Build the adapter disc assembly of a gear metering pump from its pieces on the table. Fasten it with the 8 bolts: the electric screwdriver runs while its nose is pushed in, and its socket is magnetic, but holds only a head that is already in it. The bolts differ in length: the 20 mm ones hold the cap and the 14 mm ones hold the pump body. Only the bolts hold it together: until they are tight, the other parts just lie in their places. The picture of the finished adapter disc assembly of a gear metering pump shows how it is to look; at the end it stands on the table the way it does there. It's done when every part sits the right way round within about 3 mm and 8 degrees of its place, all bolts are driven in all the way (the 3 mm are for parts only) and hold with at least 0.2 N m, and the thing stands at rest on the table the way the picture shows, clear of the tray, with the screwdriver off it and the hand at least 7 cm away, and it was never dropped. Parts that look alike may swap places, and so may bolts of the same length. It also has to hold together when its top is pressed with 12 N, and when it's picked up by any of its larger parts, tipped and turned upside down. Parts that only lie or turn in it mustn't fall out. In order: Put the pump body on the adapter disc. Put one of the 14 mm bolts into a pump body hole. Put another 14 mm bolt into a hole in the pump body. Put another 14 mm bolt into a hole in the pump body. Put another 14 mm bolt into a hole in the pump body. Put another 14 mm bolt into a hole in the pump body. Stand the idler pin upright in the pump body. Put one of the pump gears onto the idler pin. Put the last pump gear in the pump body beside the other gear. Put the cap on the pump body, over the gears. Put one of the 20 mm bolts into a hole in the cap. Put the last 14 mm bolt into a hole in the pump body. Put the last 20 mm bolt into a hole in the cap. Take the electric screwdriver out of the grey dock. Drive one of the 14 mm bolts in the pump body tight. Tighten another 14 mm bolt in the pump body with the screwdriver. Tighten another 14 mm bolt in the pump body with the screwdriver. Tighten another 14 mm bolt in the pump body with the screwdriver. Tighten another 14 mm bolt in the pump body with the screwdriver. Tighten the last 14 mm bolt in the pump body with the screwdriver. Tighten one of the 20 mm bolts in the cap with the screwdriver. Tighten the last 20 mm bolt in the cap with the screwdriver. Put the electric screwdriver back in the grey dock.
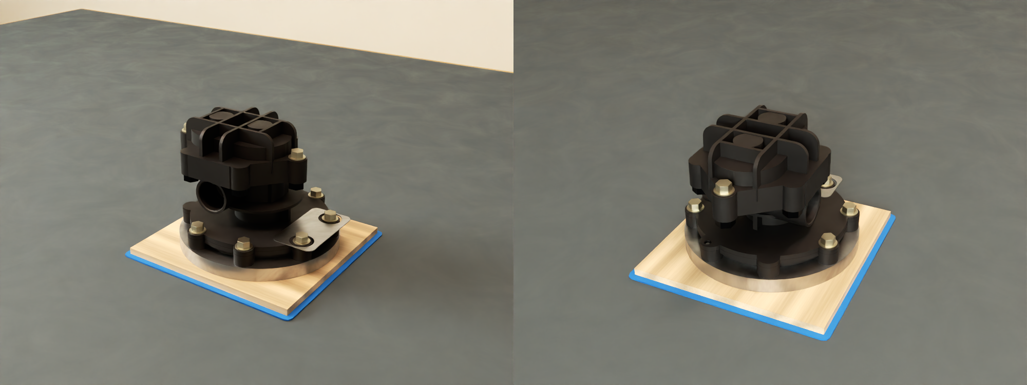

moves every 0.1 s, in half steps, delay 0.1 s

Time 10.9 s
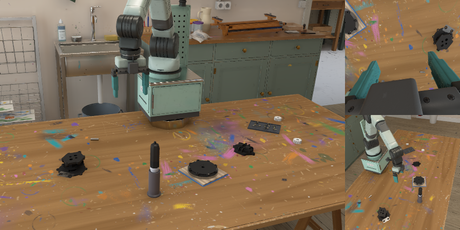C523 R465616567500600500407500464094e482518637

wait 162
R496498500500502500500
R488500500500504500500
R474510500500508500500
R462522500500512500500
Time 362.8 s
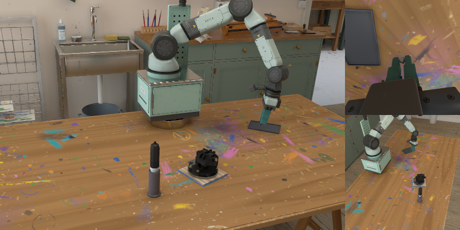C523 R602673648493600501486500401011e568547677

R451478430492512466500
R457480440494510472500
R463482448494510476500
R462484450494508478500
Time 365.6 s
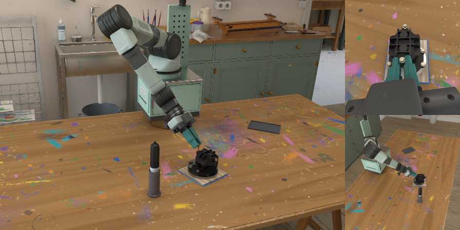C523 R527668576558566453437500422011e447562611

hold
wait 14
R500504500
R502506500
R502508500
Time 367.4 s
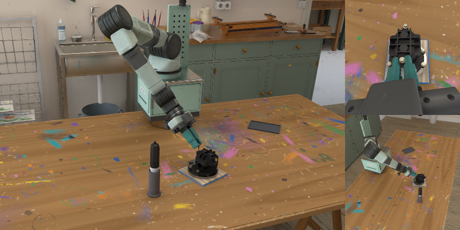C523 R527668576558566453437500422011e447562611

R500510500
R500508500
R500506500
R500506500
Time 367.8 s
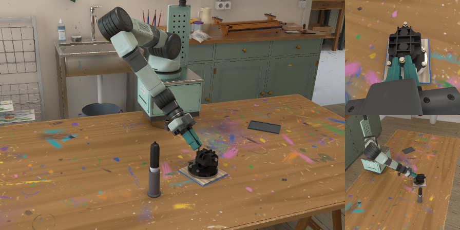C523 R527670576558566453437499422011e447564610

R500500500
hold
hold
hold
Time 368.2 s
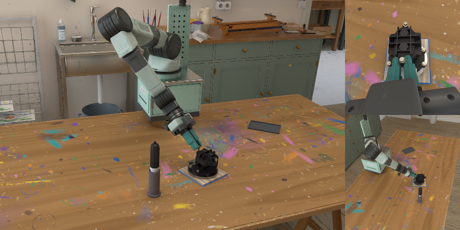C523 R527670576558566453437500422011e447564610

hold
hold
hold
hold
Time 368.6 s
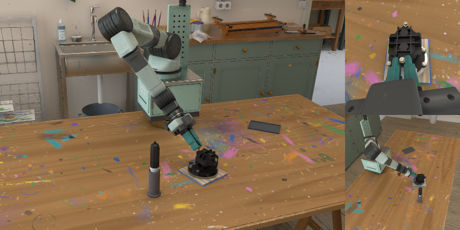C523 R527670576558566453437500422011e447564610

R498500500
R498498500
hold
R500500500
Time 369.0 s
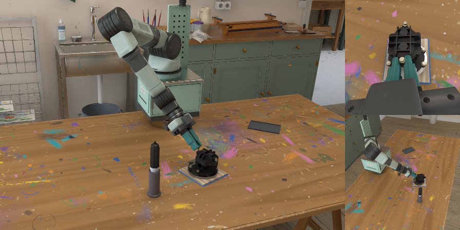C523 R527669576558566453437500422011e447563610

R498504500
hold
R500502500
R502502500
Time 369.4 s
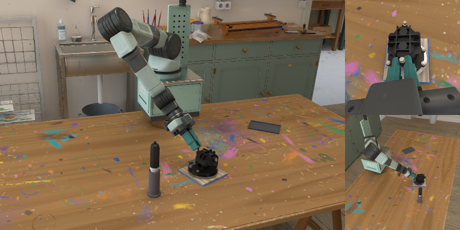C523 R527670576558566453437500422011e447564610

hold
R500502500
R500504500
R500506500
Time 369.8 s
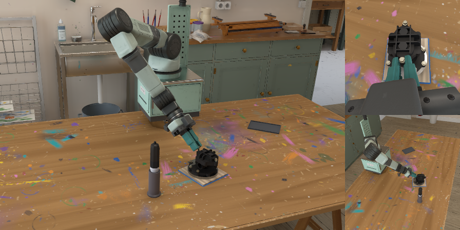C523 R527670576558566453437500422011e447565610

R500508500
R500508500
R500506500
R498506500
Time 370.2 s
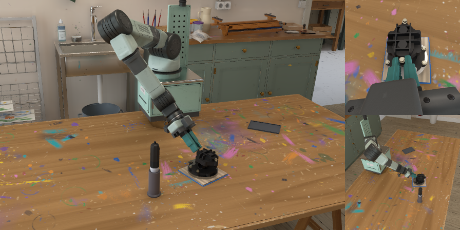C523 R527672576558566453437500422011e447566609

R498506500
hold
R500502502
hold
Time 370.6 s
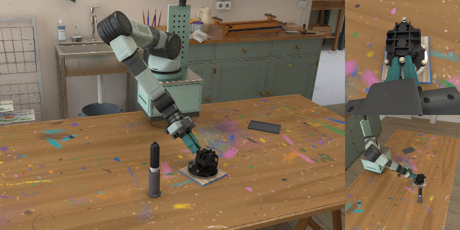C523 R527673576558566453437499422011e447567609

hold
hold
hold
hold
